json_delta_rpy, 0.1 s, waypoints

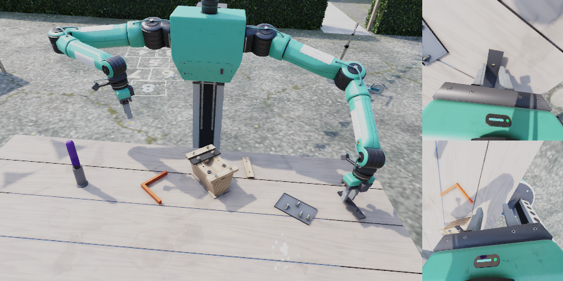R 376 -308 1014, 0 13 -99, -87 -50 -7, 46. L 565 621 808, 0 -8 -100, -35 93 -7, 30. Base. Camera 1412 95 1659, -81 -4 -59, -7 100 4

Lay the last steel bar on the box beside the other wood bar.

{"right": {"position": {"x": 34.4, "y": 80.3, "z": 3.9}, "rotation": {"roll": 18.0, "pitch": -0.1, "yaw": -0.5}, "grip": 0.46}, "left": {"position": {"x": -10.4, "y": -82.8, "z": 37.8}, "rotation": {"roll": -14.5, "pitch": 2.5, "yaw": 5.3}, "grip": 0.18}, "base": {"forward": -0.1, "left": 0.1, "turn_left": 0.0}}
